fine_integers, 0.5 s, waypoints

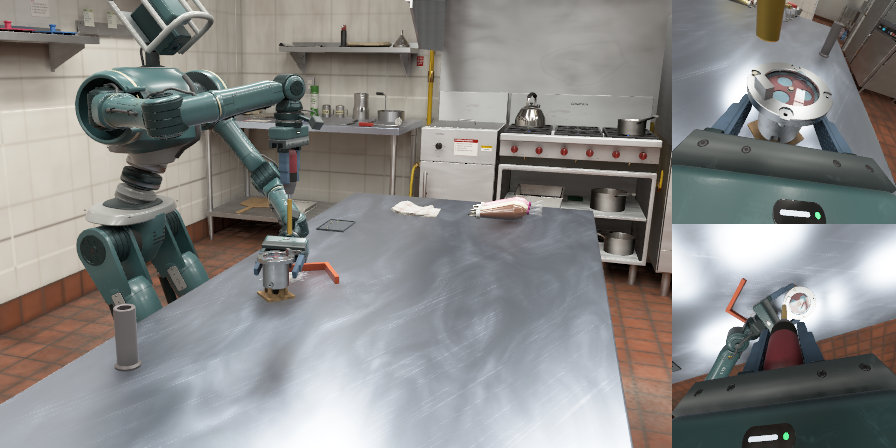R 494 -155 287, 2 -1 -100, -12 -99 1, 36. L 472 -188 62, 13 -94 -31, -99 -14 1, 84. Base. Camera 1095 -1598 553, -31 92 -24, 95 32 1
49428,-15549,28655,31294,-1913,256,3564,47158,-18826,6189,15559,-13412,11258,8375,0,0,0

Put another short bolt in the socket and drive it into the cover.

46880,-11235,24603,31283,-1754,199,0,45788,-8795,7972,17004,-12172,9817,7558,-6,0,0
